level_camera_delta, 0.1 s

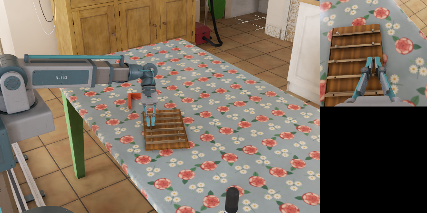R -55 874 1382, 5 79 -62, -100 2 -5, 6. Base. Camera 914, -1 50 87, 100 2 0

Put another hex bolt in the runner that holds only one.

R501503499500500500499
